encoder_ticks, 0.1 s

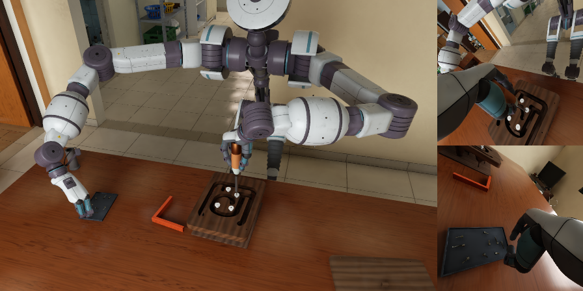R joints 126 63 -124 72 -36 48 102, 765 -516 29, 0 0 -100, 51 86 0, 5, tips 24 40 133, 27 76 135, 8 55 92. L joints 118 40 -82 106 -59 79 118, 600 31 246, 1 2 -100, 59 81 2, 24, tips 21 -37 153, 34 -81 154, 9 -83 154. Torso joints 395. Base. Camera 1540 242 971, -79 -23 -56, -27 96 -2
3479,2767,642,2862,1635,2598,3204,5,24,40,133,27,76,135,8,55,92,3388,2504,1111,3252,1376,2942,3393,24,21,-37,153,34,-81,154,9,-83,154,395,0,0,2048

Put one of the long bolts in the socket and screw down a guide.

3479,2767,642,2862,1635,2598,3204,5,24,40,133,27,76,135,8,55,93,3387,2505,1112,3250,1377,2943,3390,10,23,-62,145,31,-69,151,9,-70,149,395,0,0,2048
